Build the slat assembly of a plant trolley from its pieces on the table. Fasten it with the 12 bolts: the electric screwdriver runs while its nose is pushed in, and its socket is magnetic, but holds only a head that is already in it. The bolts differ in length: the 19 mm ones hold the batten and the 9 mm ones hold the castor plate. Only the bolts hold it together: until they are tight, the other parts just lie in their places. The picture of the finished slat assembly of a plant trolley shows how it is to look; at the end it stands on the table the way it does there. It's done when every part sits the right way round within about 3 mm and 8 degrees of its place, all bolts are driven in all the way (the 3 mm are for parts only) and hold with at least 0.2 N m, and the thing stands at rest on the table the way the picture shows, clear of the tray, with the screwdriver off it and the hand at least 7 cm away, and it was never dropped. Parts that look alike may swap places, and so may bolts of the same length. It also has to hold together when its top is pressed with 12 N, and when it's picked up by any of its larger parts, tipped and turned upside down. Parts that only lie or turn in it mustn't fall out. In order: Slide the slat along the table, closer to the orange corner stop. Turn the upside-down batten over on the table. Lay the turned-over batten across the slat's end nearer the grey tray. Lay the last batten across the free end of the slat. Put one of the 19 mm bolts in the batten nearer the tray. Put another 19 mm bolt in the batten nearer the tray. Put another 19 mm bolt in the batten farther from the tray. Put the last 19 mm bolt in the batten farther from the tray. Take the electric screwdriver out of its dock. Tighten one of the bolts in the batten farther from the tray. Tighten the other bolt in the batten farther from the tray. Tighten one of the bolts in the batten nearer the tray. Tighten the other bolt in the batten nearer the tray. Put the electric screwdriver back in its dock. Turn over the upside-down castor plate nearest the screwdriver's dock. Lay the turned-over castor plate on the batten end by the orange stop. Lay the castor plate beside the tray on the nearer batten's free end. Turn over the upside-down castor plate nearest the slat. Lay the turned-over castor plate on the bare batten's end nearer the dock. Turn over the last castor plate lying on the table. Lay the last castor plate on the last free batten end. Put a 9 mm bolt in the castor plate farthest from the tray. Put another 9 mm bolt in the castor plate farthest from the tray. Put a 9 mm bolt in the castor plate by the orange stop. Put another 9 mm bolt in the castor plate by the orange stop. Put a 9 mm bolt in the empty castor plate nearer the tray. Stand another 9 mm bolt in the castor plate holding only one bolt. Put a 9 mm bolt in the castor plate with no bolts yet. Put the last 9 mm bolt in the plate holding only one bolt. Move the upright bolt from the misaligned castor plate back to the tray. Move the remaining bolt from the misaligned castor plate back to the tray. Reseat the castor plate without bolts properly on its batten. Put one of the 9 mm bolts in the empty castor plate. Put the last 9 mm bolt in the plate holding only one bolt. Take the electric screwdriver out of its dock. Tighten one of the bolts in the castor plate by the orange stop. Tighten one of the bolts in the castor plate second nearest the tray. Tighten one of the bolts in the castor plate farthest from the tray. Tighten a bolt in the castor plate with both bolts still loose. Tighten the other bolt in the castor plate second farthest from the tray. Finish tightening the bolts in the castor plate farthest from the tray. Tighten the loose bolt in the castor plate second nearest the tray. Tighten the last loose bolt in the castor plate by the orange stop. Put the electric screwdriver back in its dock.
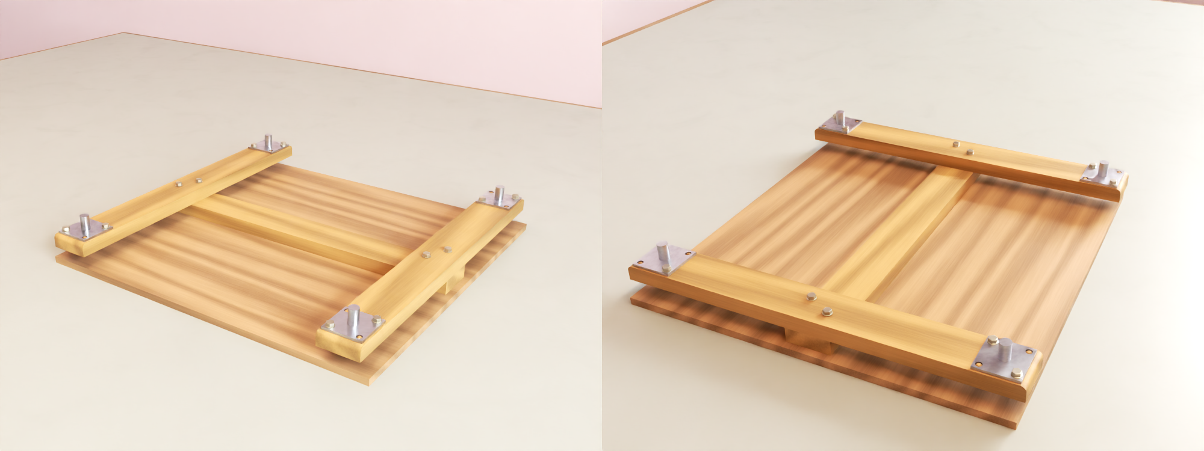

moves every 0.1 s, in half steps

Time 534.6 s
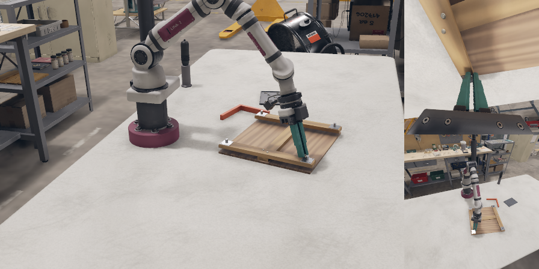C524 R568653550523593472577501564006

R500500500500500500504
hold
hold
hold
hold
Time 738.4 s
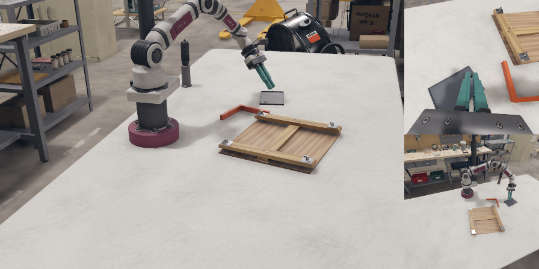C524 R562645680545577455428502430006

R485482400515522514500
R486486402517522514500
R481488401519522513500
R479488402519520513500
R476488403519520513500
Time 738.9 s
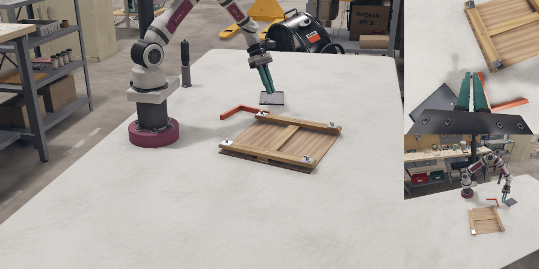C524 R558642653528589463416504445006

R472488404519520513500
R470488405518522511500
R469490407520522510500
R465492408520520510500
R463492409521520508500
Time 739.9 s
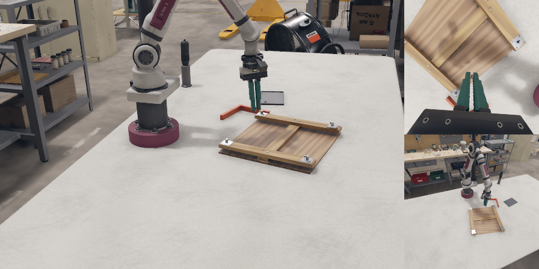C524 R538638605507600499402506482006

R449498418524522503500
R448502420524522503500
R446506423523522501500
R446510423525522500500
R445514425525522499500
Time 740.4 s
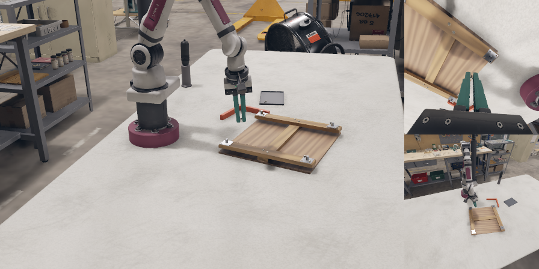C524 R524639584509597522400508504006

R447518433523520499500
R453518444520516498500
R466516460514512498500
R480514475508508500500
R490508488
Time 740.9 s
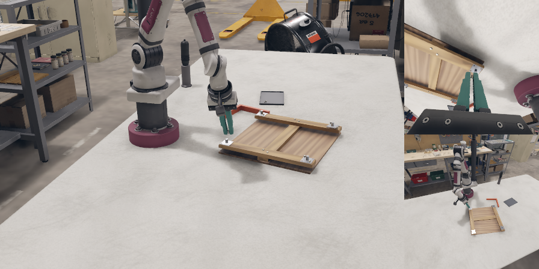C524 R515643573514593535402508517006

hold
hold
hold
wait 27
R500502500
R500506500
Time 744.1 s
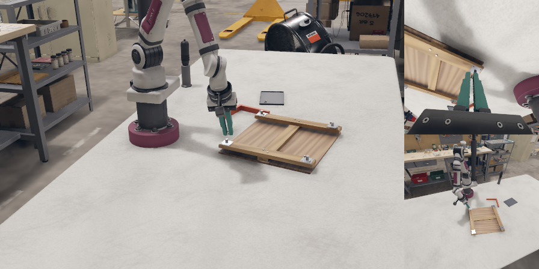C524 R515644573514593534402508517006

R500514500
R500520500501500502500
R500522500
R501524502501502502500
R501522502501502502500
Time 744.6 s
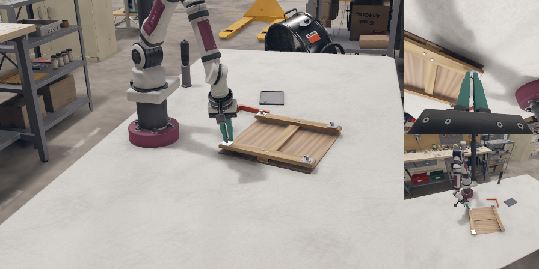C524 R515649573513593535402507518006

R500516500
R499512498
R500508500
R500506500
R500504500
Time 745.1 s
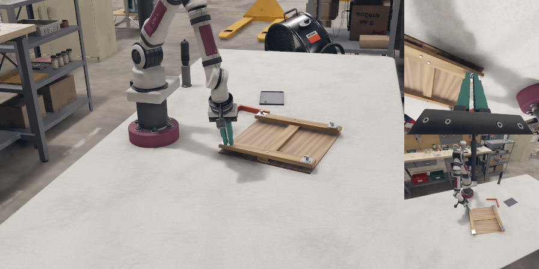C524 R515652573512593535402506518006

R500504500
hold
hold
R501502502
hold
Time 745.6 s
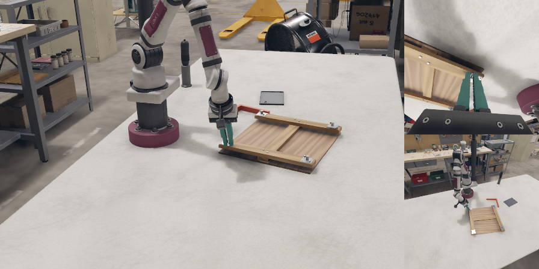C524 R515653573512593535402506518006

R498502501
hold
R500504500
hold
R502502499
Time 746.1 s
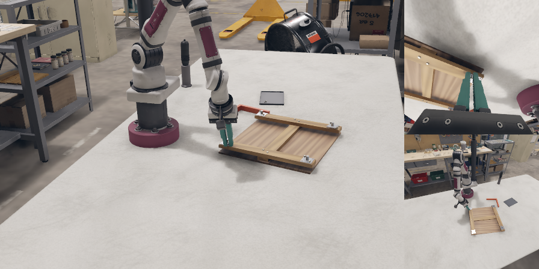C524 R515653573512593535402506518006

hold
hold
hold
hold
hold
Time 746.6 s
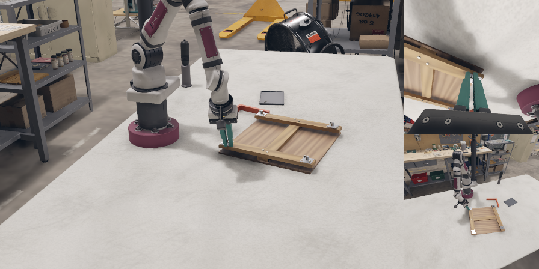C524 R515653573512593535402506518006

R500500500500500500514
R500500500500500500505
hold
hold
hold
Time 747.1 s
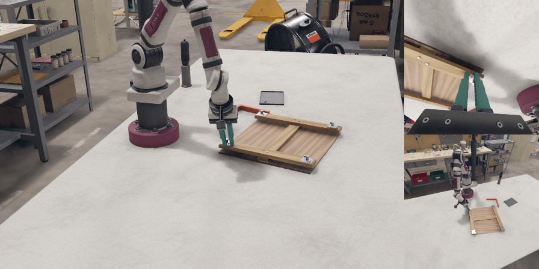C524 R515653573512593535402506518011

hold
hold
hold
hold
hold
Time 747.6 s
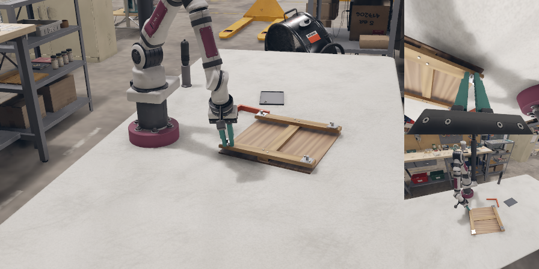C524 R515653573512593535402506518011

hold
hold
hold
hold
hold
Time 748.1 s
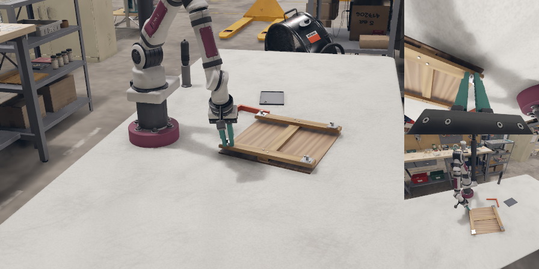C524 R515653573512593535402506518011

hold
hold
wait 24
R500498500
R499494498
R499488498
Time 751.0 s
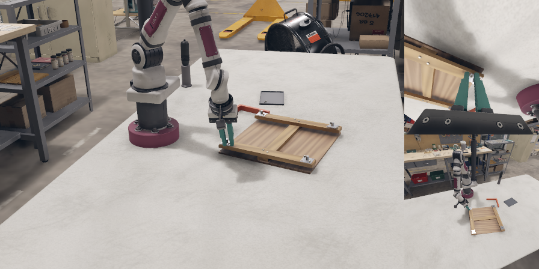C524 R515652573512593535402506518011

R499478496
R502470499498500501500
R506466505494502502500
R516468516490506503504
R530472528487510504500
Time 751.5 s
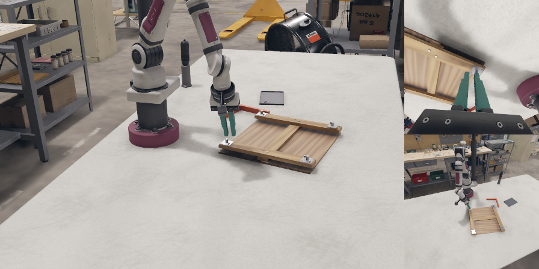C524 R517644575512595529402506520011

R544480545487514504508
R553488561487518504500
R558492572487520504512
R558494578491520505500
R557496581495518504516
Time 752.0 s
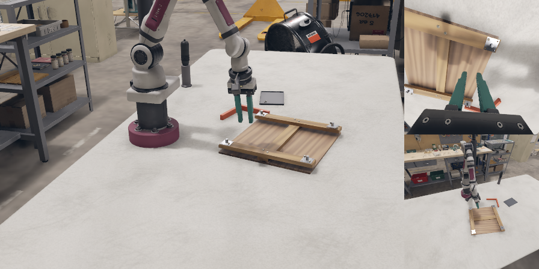C524 R531642593510598515407504536027

R553502582495518504500
R551504582495518504504
R548506586497518503500
R544506587499518503500
R543506589499518503500
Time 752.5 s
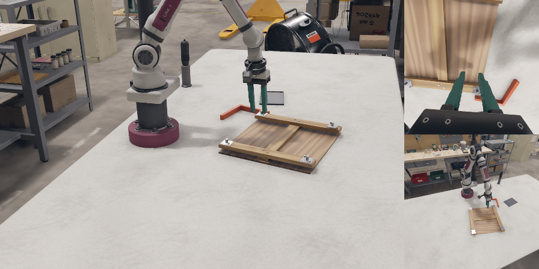C524 R543643615508599508414503550031

R542506592499516503500
R540508592499516503500
R535510592499516503505
R529510593499516503500
R526510595501516502500
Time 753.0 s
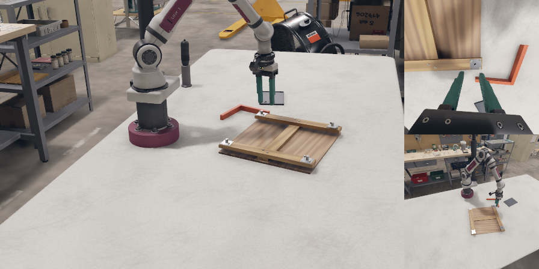C524 R552645640505600503422502563036

R523510593501516504497
R521512594501516504500
R517512595501516504500
R514516596501516502500
R510518598501516502500
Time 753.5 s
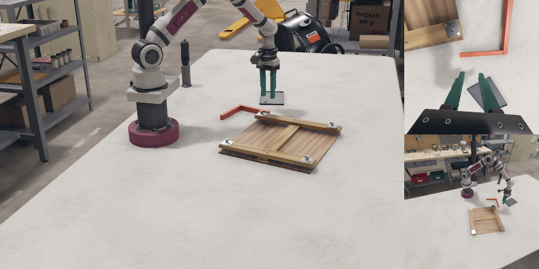C524 R556648665502600501432501573033

R506520592501514504500
R504522585501512504500
R503520568501510502500
R502514547503508501500
R503510529
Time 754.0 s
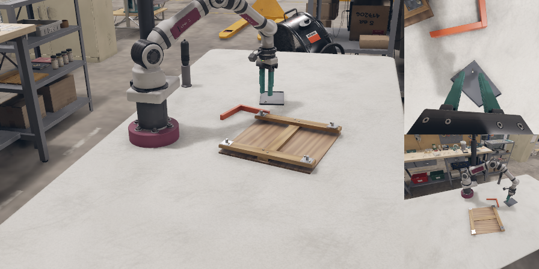C524 R556652683499600500440499580033

hold
R501502502500500500500
hold
hold
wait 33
R500500500500500500495
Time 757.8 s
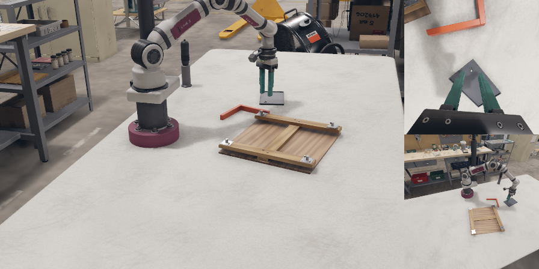C524 R557653684499600501440499580033

R500504500
R500508500500498500484
R499512498500496500500
R499516498500494500494
R499518498500494500500
